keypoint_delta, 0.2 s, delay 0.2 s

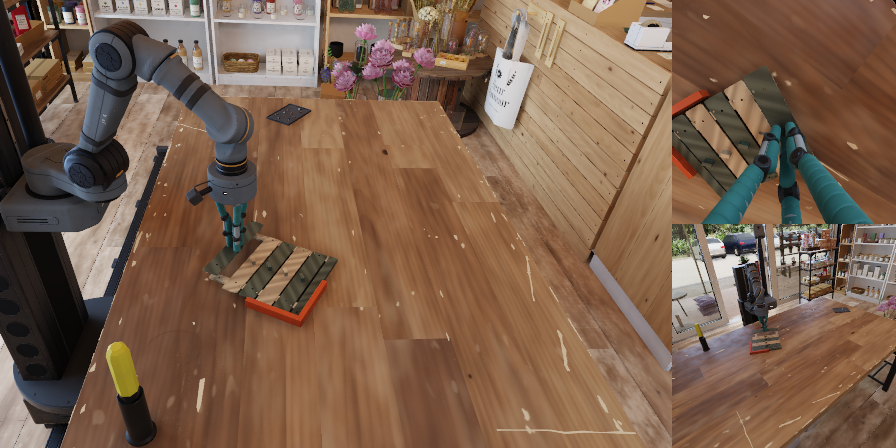R -183 747 906, -2 100 0, -99 -2 14, 10. Base. Camera 802, 4 60 80, 100 -6 0

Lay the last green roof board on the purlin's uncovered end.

R502518497497501498506501497
